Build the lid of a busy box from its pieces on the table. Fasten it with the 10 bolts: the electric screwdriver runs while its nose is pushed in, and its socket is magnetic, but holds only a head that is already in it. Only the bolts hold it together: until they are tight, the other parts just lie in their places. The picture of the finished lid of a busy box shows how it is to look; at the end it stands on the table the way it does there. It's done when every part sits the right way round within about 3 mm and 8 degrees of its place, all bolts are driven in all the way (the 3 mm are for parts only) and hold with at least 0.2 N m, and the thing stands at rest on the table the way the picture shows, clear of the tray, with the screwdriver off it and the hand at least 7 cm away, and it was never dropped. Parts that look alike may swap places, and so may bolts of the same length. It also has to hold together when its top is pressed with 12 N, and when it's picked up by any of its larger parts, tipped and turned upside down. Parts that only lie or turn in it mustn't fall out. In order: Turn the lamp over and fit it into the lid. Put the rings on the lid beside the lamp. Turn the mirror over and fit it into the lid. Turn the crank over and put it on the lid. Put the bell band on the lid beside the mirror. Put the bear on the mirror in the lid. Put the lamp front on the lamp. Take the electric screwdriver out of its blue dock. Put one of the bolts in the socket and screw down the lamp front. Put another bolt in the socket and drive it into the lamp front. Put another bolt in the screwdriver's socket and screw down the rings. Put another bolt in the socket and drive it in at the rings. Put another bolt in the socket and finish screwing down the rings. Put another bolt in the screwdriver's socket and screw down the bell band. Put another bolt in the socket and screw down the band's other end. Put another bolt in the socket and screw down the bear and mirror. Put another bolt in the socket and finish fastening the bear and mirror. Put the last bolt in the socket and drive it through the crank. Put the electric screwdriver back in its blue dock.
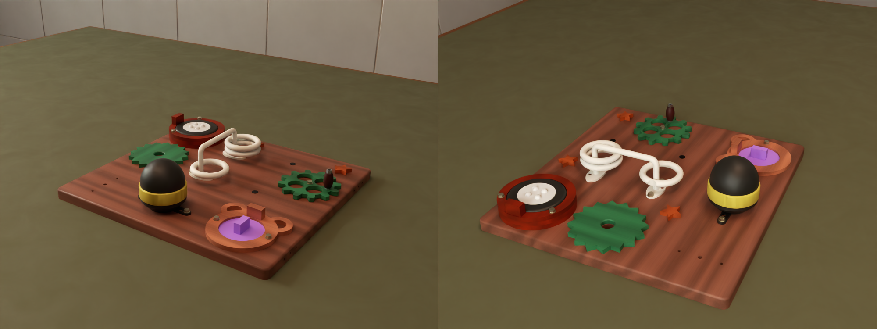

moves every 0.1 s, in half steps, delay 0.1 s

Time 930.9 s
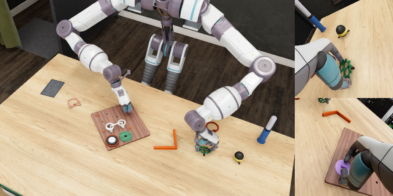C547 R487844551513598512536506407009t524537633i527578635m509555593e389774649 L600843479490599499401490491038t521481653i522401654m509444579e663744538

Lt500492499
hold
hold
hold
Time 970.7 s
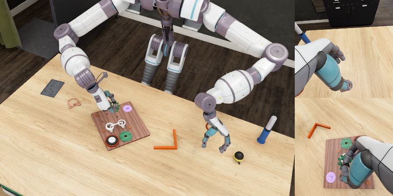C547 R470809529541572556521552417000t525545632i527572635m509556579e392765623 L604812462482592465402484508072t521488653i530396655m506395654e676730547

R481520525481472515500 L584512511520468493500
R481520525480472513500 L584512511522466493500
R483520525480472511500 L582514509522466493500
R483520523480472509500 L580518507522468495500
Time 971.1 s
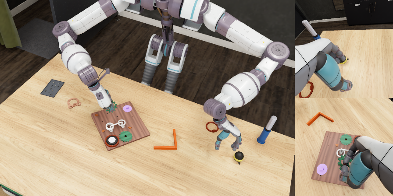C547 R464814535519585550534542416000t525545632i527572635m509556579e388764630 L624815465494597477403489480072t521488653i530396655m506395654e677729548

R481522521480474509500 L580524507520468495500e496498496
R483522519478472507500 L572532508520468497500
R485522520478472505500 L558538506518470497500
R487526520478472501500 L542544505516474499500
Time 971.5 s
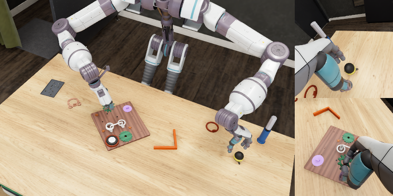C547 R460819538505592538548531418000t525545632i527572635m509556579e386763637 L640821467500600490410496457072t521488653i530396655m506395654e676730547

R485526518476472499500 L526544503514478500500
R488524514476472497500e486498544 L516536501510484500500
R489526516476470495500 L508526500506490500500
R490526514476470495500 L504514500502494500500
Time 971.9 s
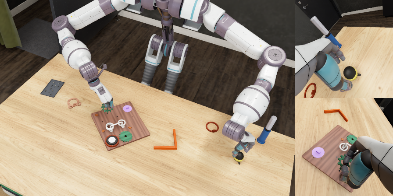C547 R457825541499597523564518425000t525545632i527572635m509556579e384764646 L645829468501600499417500445072t521488653i530396655m506395654e673735544

R490528514478472495500 L502506500
R492530514480474495500 L500502500500500500500
R492532512480478495500 L500500500
R492534508484482497500
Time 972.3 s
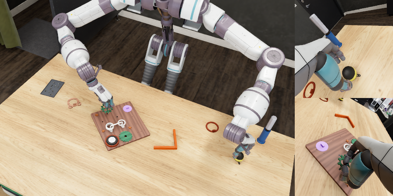C547 R455831543499600507578505438000t525545632i527572635m509556579e383765654 L646830468500600500418500443072t521488653i530396655m506395654e672735544

R494536506490486498500
R498536504494492498500
R500534502
R500526502
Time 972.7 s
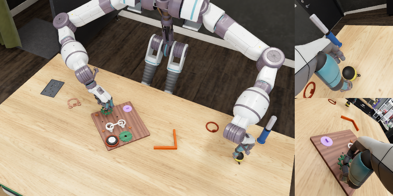C547 R454838544501600500583500444000t525545632i527572635m509556579e384768656 L646830468500600500418500443072t521488653i530396655m506395654e672735544

R500516500
R500510500
hold
hold
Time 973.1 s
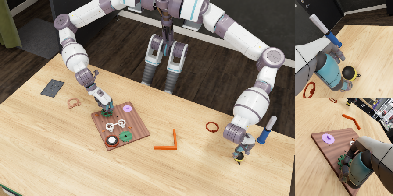C547 R454841544501600500583499444000t525545632i527572635m509556579e384769656 L646830468500600500418500443072t521488653i530396655m506395654e672735544

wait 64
R500502500
R498504500498498500500
R498508500496496498500
R498512500496496498500i500495498
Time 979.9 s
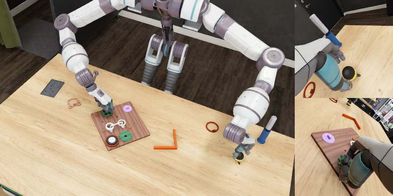C547 R454842544501600499584498445000t525545632i527572635m509556579e384769657 L646830468500600500418500443072t521488653i530396655m506395654e672735544

R500514502496496498500
R500510500498496498500
R500506500
hold
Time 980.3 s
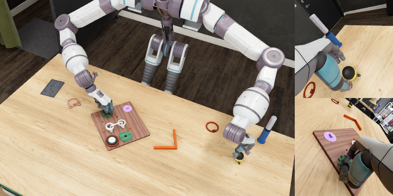C547 R454844544502600497585497448000t525545632i527572635m509556579e385770657 L646830468500600500418500443072t521488653i530396655m506395654e672735544

R500502500
hold
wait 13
Rt500504499
hold
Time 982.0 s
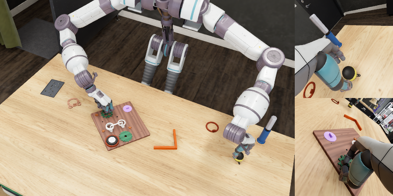C547 R454844544503600497585497448000t525545633i527572635m509556579e385770657 L646830468500600500418500443072t521488653i530396655m506395654e672735544

hold
hold
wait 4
Rt501504498
hold
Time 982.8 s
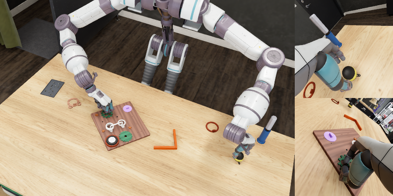C547 R454844544503600497585497448000t525545633i527572635m509556579e385770657 L646830468500600500418500443072t521488653i530396655m506395654e672735544

hold
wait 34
Rt500503499i501496498
Rt500502499i500498499
Rt500499500i500501500
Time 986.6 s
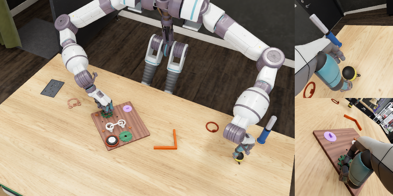C547 R454844544503600497585497448000t525545633i527572635m509556579e385770657 L646830468500600500418500443072t521488653i530396655m506395654e672735544

hold
Rt500499500
Rt500499500i500501500
Rt500498500i499502500
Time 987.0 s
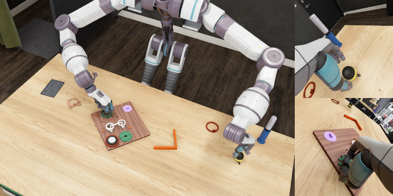C547 R454844544503600497585497448001t525543633i527573635m509556579e385770657 L646830468500600500418500443072t521488653i530396655m506395654e672735544

Rt500494501i499506500m500499502
Rt500494500m500499507
Rm500500507
Rm500500508
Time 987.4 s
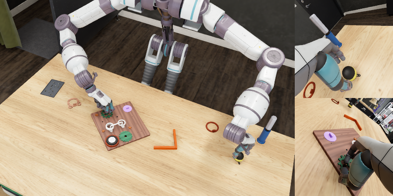C547 R454844544503600497585497448009t525538633i526579635m509554584e385770657 L646830468500600500418500443072t521488653i530396655m506395654e672735544

Ri500501500m500500507
hold
Rm500500503
hold
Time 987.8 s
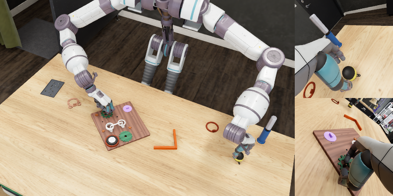C547 R454844544503600497585497448010t525536633i526580635m509554592e385770657 L646830468500600500418500443072t521488653i530396655m506395654e672735544

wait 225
R500496500 L500504500
R500488500 L500510500
R500474500 L502520500
R500462500e490480500 L502528502
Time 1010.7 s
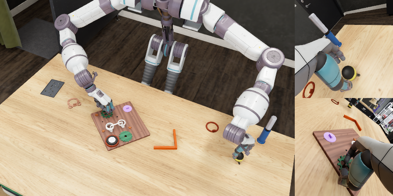C547 R454842544503600497585496447010t525536633i526580635m509554592e385769657 L646832468500600500418500443072t521488653i530396655m506395654e672736544

R498448500500498500500 L502536502
R494440502500494500500t500499500i500501500 L502538500
R486430504500484500500t500497500i500503500 L500534500500498500500
R474422505502474500500 L498524500
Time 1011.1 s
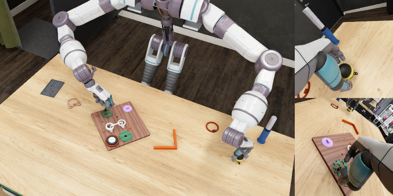C547 R453830544502600497588496452012t525535633i526581635m509554592e382764657 L646840468500600500418500443072t521488653i530396655m506395654e670739543

R454432508502468500500 L500516500
R435452514502464500500 L500508502t500499500i500502500m500501500
R423474519502462500500 Lt500495500i500505500m500505500
R415486523502462502500e490476498 Lt500494500i500506500m500506500
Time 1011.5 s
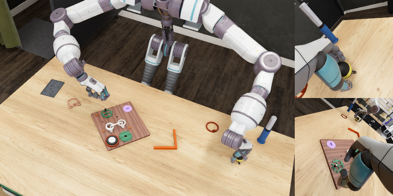C547 R443819546502600497596497471015t525534633i526583635m509554592e380759656 L646842468500600500418501442071t521488653i530397655m506396654e669740543

R409498525504462502500 L500500498i500505500m500505500
R405506525504462502500 Lt500496500i500505500m500505500
R409516521504462502500 Lt500497500i500505500m500505500
R415524517502462502500 Lt500496500i500505500m500505500
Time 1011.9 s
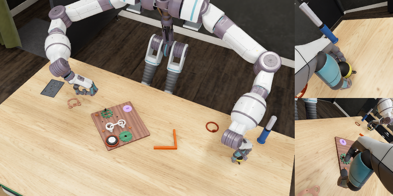C547 R423819552502600499600498501015t525534633i526583635m509554592e378755657 L646842468500600500418500443056t521481653i530405655m506404655e669740543

R427538518502462502500e503500476 Lt500496500i500505500m500505500
R437552518502462502500 Lt500496500i500505500m500505500
R453566514502464504500 Lt500496500i500499500m500505500
R466576509502468504500 Lt500501500m500501500
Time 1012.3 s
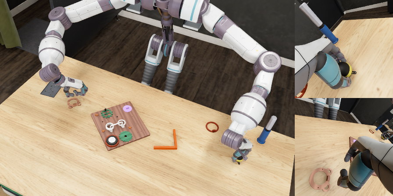C547 R411827555502600499597498524015t525534633i526583635m509554592e379755654 L646842468500600500418500442048t521478653i530409655m506409655e669740543

R476570507502472504500 Lt500496499i500504499
R482556505502478502500 Lt500490499i500508499m500503499
R488538504502484502500 Lt501487498i500510499m500505499
R492524502500490502500 Li500508499
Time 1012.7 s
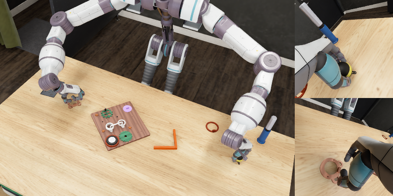C547 R406841556501600500591499542015t525534633i526583635m509554592e382761647 L646842468500600500418501443046t521477653i530409654m506410655e669740543

R496510500 Lt501487498i500509499m500506499
R498504502
Lt501487498
hold
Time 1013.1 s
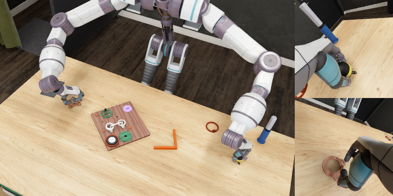C547 R405842556501600500590500544015t525534633i526583635m509554592e382761647 L646842468500600500418501442046t521477653i530410655m506411655e669740543

Lm500505498
Li499509498
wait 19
Lt500487498
L500494500
L500488500
L500474502500502500500
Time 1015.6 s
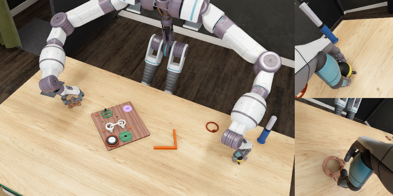C547 R405842556501600500590500544015t525534633i526583635m509554592e382761647 L646841468500600500418500443046t521477653i530410655m506411654e670740543

R500500500 L498460504500506500500
L490440506500516500500
L480428509500526500500e524460513
Re498494496 L470424513500534500500
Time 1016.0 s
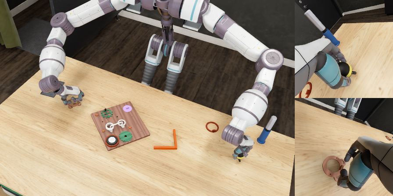C547 R405842556501600500590500544015t525534633i526583635m509554592e382761647 L644832469500600500414500449046t521477653i530410655m506411654e674734545

L461430517502538500500
L451442520502538500500
L441462526502538500500
L431474528500538500500
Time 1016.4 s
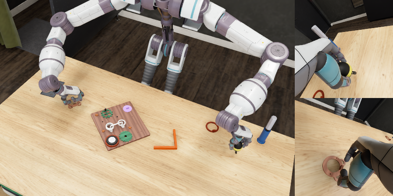C547 R405842556501600500590500544015t525534633i526583635m509554592e382760647 L636819473501600500404501473046t521477653i530410655m506411654e677728548

L425484529500538500500
L421494533500538500500
L417500535502538500500
L415500535502538502500
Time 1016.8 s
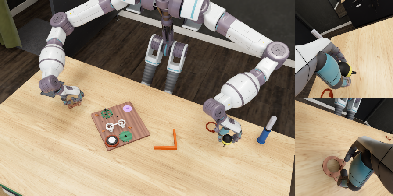C547 R405842556501600500590500544015t525534633i526583635m509554592e382760647 L620816479501600500400501501046t521477653i530410655m506411654e676730547

L415498535500538502500
L417498537500538502500e485508483
R500500500 L415500537500540500500
L415500537500540500500
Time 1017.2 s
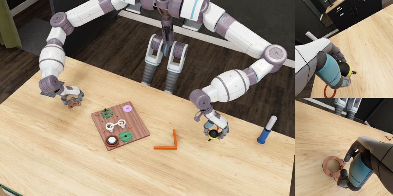C547 R405842556501600500590500544015t525534633i526583635m509554592e382761647 L603816486501600500404501528046t521477653i530410655m506411654e673732544

L413502539500538500500
L413504539502538502500
L415502537502538502500
L415500533500538502500e467516475
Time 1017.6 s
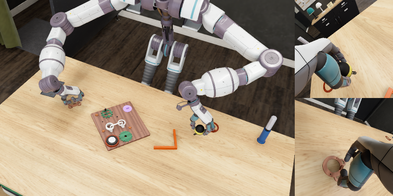C547 R405842556501600500590500544015t525534633i526583635m509554592e382761647 L585816494501600500415501553046t521477653i530410655m506411654e667737539

L415500533500538500500
L415500533500538500500
L415502535500538502500
L417500533500538502500e461518475
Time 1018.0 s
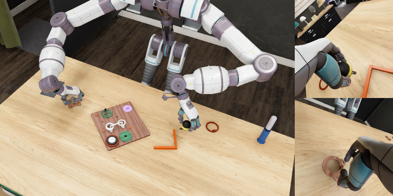C547 R405842556501600500590500544015t525534633i526583635m509554592e382761647 L567816501501600500433501574046t521477653i530410655m506411654e659742534

L417498535500538502500
L415498535500538502500
L413498537500540500500e451518472
L415498535500540500500
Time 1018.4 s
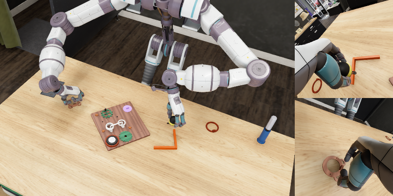C547 R405842556500600500590500544015t525534633i526583635m509554592e382760647 L552816507500600499453501588046t521477653i530410655m506411654e652745530

L417498535500538502500
L417500537502538502500e451514474
L417498537502538502500m501504499
L415496535500538502500
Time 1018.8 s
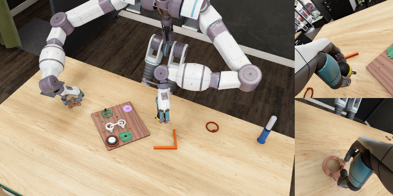C547 R405842556500600500590500544015t525534633i526583635m509554592e382761647 L532816516501600499482501598046t521477653i530410655m506411654e639749522

L417496535500538502500e447508478
L421500533500540500500t501486498m500504499
L425504529500538500500
L433512528502538502500e462504487
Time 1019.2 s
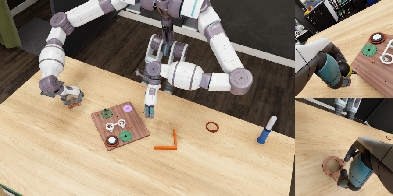C547 R405842556501600500590500544015t525534633i526583635m509554592e382760647 L516816523501600499510501600046t521477653i530410655m506411654e627751518

L441518526502538502500
L453528522500538502500
L461538519500538502500
L472546513500534502500e502504504
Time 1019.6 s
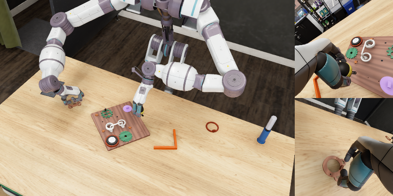C547 R405842556501600500590500544015t525534633i526583635m509554592e382761647 L504820528501600499536501593046t521477653i530410655m506411654e623752517

L480548509502528502500
L488550504502520502500
L494550502502512502500
L498542500e502516506
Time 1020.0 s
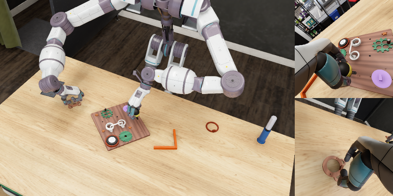C547 R405842556501600500590500544015t525534633i526583635m509554592e382760647 L499830530501600500553500585046t521477653i530410655m506411654e623755518

L500530500
L502520500
L502512500
L502506500
